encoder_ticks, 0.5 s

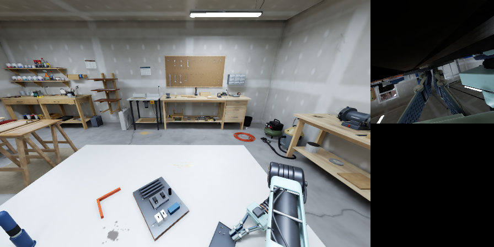R joints 32 72 -9 80 34 100 8, 354 -95 20, -36 88 -30, -93 -38 1, 6. Torso joints 304. Base. Camera 13 135 718, 93 0 -37, 0 -100 0
2418,2869,1943,2964,2434,3187,2143,6,304,0,0,2048

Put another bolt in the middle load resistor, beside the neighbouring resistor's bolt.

2410,2833,1943,2995,2436,3178,2145,5,304,0,0,2048
